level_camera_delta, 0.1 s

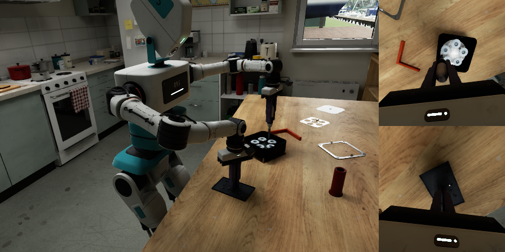R 152 635 870, 0 100 0, -94 0 -34, 6. L 380 486 1201, 1 100 -1, -67 0 -74, 29. Base. Camera 650, -2 39 92, 100 5 0

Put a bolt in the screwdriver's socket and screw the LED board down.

R500502500500500500502 L500504501501501500471 B500500500
